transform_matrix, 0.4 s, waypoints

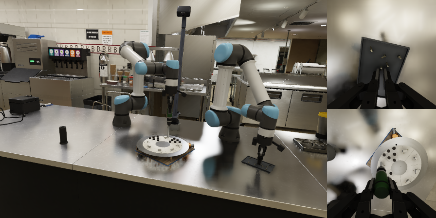R 312 16 232, 1 0 -100, 98 21 1, 30. L 416 545 28, -1 -3 -100, 95 -31 0, 8. Camera 1476 231 532, -95 -21 -25, -23 97 5
right matrix: -0.208 0.978 0.010 0.312 0.978 0.208 -0.004 0.016 -0.006 0.009 -1.000 0.232; gripper: 0.030
left matrix: 0.306 0.952 -0.009 0.416 0.952 -0.306 -0.025 0.545 -0.027 0.000 -1.000 0.028; gripper: 0.008

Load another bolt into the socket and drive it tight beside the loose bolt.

right matrix: -0.207 0.978 0.013 0.311 0.978 0.208 -0.006 0.016 -0.008 0.011 -1.000 0.228; gripper: 0.000
left matrix: 0.306 0.952 -0.009 0.416 0.952 -0.306 -0.025 0.546 -0.026 -0.001 -1.000 0.026; gripper: 0.009
